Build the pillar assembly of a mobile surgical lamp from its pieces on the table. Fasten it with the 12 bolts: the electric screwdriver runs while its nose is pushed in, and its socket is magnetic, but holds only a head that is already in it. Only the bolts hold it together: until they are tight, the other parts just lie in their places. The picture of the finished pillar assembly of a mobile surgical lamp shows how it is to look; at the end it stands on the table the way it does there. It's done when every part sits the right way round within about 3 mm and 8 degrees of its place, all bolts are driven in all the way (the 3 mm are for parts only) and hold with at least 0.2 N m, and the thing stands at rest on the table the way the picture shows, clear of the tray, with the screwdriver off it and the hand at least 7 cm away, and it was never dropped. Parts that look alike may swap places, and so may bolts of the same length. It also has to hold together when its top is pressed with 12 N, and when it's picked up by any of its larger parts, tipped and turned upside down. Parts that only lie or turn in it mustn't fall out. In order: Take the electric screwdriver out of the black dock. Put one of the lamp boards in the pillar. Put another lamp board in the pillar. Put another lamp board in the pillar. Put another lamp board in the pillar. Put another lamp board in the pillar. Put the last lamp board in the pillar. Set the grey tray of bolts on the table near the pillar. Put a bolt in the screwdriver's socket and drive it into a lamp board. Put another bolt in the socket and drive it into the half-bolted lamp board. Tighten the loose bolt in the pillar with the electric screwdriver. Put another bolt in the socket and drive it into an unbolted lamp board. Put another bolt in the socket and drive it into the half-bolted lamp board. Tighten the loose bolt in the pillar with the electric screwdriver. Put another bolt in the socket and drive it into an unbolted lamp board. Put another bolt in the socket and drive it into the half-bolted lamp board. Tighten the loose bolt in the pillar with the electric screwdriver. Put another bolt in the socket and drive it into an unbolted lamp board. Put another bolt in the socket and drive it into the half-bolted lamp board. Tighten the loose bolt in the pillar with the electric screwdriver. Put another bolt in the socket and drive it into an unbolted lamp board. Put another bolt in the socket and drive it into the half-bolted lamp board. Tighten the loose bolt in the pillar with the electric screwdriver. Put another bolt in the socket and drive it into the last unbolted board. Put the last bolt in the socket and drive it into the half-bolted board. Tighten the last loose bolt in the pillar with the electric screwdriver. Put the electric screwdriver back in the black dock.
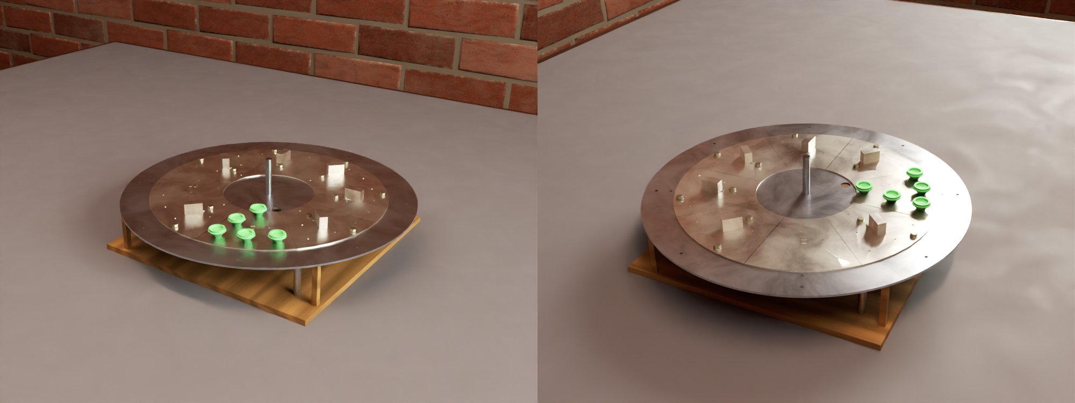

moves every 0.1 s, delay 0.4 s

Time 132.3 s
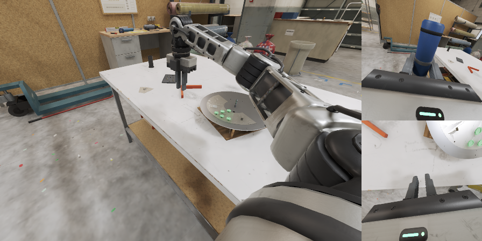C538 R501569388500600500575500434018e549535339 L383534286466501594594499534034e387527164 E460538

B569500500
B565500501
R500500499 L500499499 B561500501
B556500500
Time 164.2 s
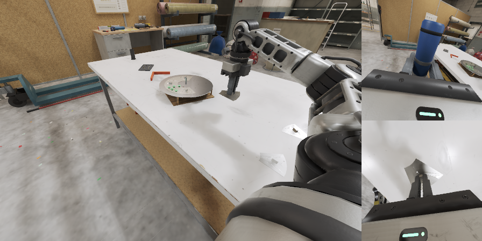C538 R554571385500600499588500548007e586537324 L383535286466501594594499534034e387527164 E460538

hold
hold
hold
hold
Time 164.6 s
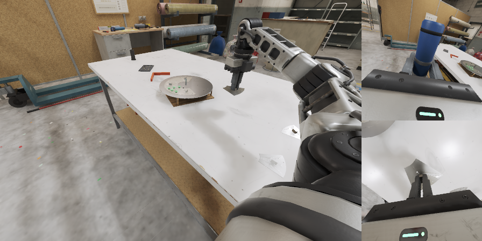C538 R558571391500600500593500536007e582538327 L383536286466501594594499534034e387528164 E460538

hold
B501500500
B509500500
B523500501
R498501501 L498501500 B538500502
R496501502 B549500503
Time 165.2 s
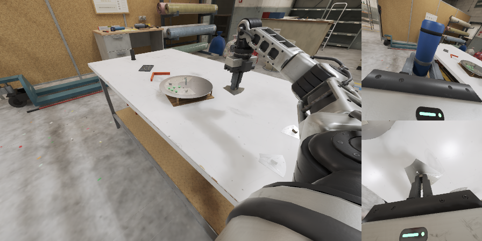C538 R558571392500600500593500535007e581538327 L383536286466501594594499534034e387528164 E460538

L499500499 B557500503
B560500503
R499500500500499500500 B558500503
L500499500 B551500503
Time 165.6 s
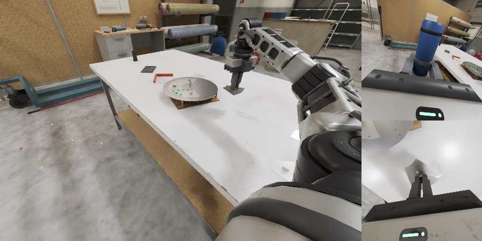C538 R557571392500600500593500536007e581538327 L382536286466500594594499534034e387528164 E460538

B541500502
R501499499 B528500501
R503499499 B513500501
R503499498500501500500 L502498500
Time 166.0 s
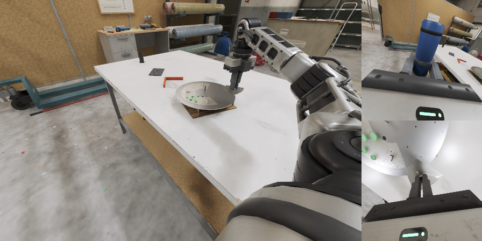C538 R557571392500600500593500536007e581538327 L382536286466501594594499534034e387528163 E460538

hold
R502500500 L501499501
hold
R501500500
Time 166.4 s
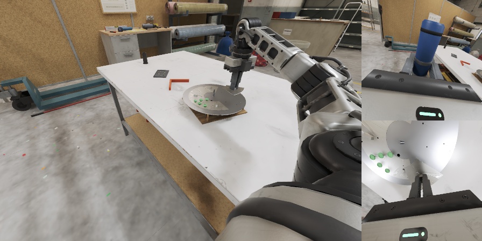C538 R558570392500600500593500536007e581538327 L383536286466501594594499534034e387528164 E460538

hold
hold
hold
hold
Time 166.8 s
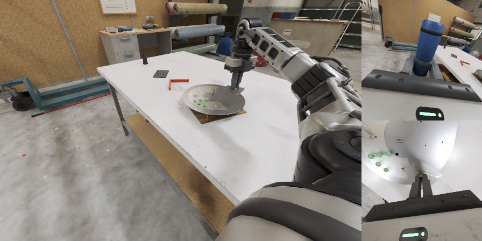C538 R558571392501600500593500536007e581538327 L383536286466501594594499534034e387528164 E460538

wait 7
R500501500
R500504500
R500508500
R500513501
R499518501
R499522501
R500522500
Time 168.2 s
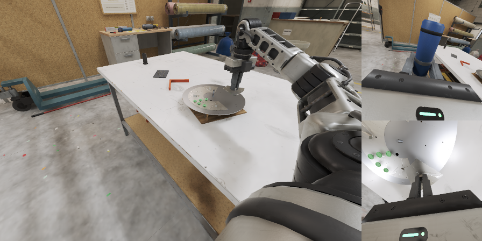C538 R558572392501600500593500536007e582538327 L383536286466501594594499534034e387528164 E460538

R501520500
R501518500
R500514500
R500510500501501500500
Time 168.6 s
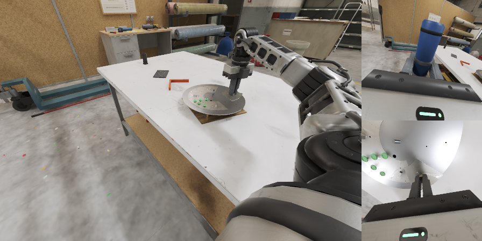C538 R558580392501600500593499535007e583540326 L383536286466501594594499534034e387528164 E460538

R501508499
R501506499
R500503500
hold
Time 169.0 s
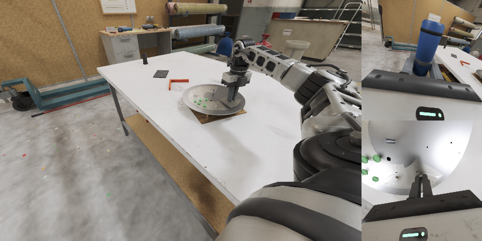C538 R558587392501600500593500535007e584541325 L383536286466501594594499534034e387528164 E460538

R500501500
R500501500
hold
hold
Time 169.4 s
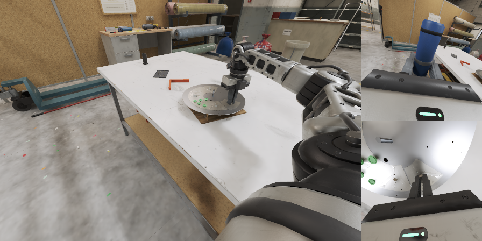C538 R558589392501600501594499535007e584541325 L383536286466501594594499534034e387528164 E460538

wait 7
R499501501
R498501502
R498501503
R498501503
R498501503
R498501503
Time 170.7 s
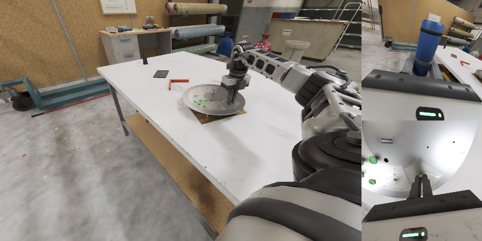C538 R557589392501600500594499535007e584541325 L383536286466501594594499534034e387528164 E460538

hold
hold
R500501501
hold
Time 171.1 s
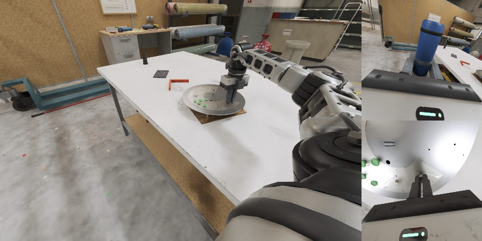C538 R557589393501600500594499535007e582542326 L383536286466501594594499534034e387528164 E460538

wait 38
R500501500500500500514
R500501500500500500511
hold
hold
hold
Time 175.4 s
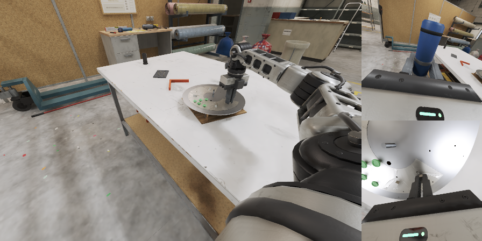C538 R556589393501600500594499535018e582542326 L383536286466501594594499534034e387528164 E460538

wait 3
R501499500
R501495500
R501490500
R501483500500501500500
R504478498500503500500
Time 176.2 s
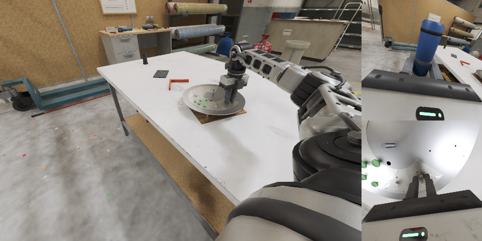C538 R556589393501600500594499535018e582542326 L383536286466501594594499534034e387528164 E460538

R511475496500505500500
R520476494500506500500
R529482492500506500500
R536488489500506500500
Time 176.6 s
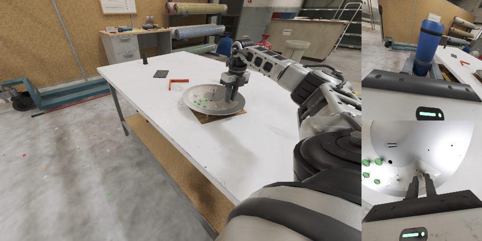C538 R557584393501600500594499534018e582540326 L383536286466501594594499534034e387528164 E460538

R541491488500507500500
R543492487499507501500
R544493487499507501500
R544494487500507500500
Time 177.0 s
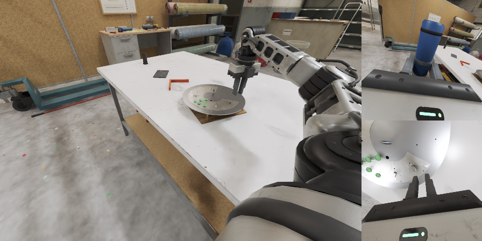C538 R567575390501600500597499526018e588537322 L383536286466501594594499534034e387528164 E460538

R540495488500506500500
R533496490500505500500
R523497493500504500500
R515498495
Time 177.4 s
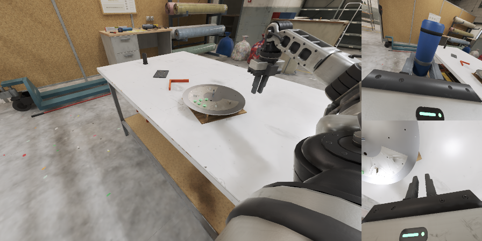C538 R585572385500600500599500515018e596533314 L383536286466501594594499534034e387528164 E460538

R508499497
hold
hold
hold
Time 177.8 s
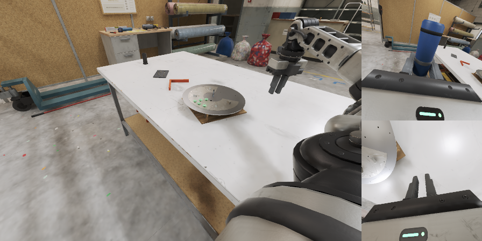C538 R597570381500600500600500508018e600530310 L383536286466501594594499534034e387528164 E460538

hold
B496500500
B488500500
B476500499
R502500499500501500500 B463500499
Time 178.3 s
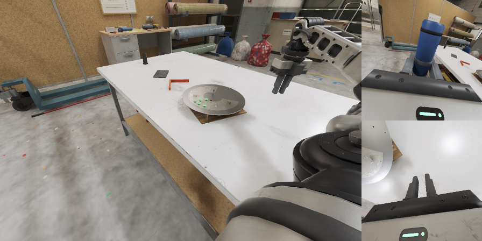C538 R599570380500600500600500508018e600530310 L383536286466501594594499534034e387528164 E460538

L502499500 B453500498
B445500498
R501499499 B439500498
B434500498
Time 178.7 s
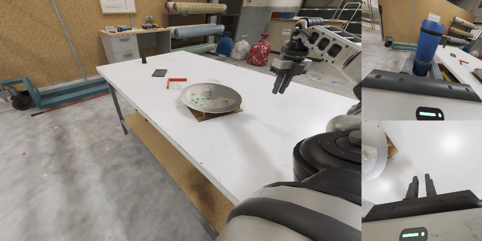C538 R599570380500600500600500508018e600530310 L383536286466501594594499534034e387528164 E460538

B433500498
B435500498
B439500498
B445500498
